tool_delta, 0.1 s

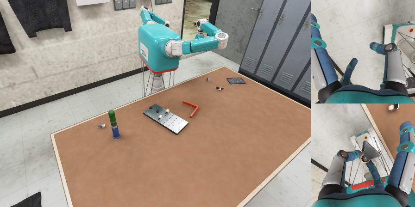R 386 640 1538, 1 100 0, -73 0 -69, 18, tips 0 -14 123, 86 0 116, 0 17 123, -87 0 116. L 131 803 2076, 2 100 0, 87 -1 -50, 42, tips 0 28 124, 96 0 108, 0 -28 123, -92 0 112. Base. Camera 895, 0 65 76, 100 0 0

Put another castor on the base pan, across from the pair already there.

R510508500500500503485t500504498i501500500m500494497r496500497 L503518500500500503500t500500500i500500500m500500500r496500496 B497504440
